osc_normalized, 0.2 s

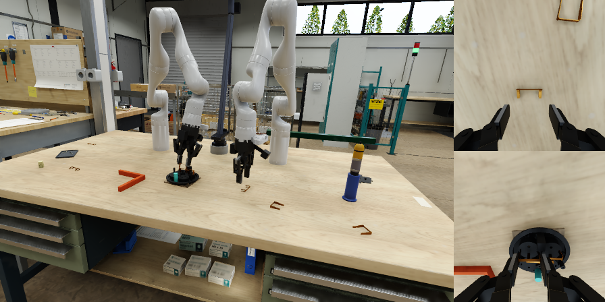R 389 -35 77, 25 -11 -96, 22 97 -5, 35. L 422 222 55, 1 0 -100, 97 -23 0, 61. Camera 1278 377 410, -93 -24 -29, -26 96 3

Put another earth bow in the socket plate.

[0.027, -0.018, -0.007, 0.080, 0.135, 0.000, 0.40, 0.000, 0.000, 0.000, 0.000, 0.000, 0.000, -0.44]
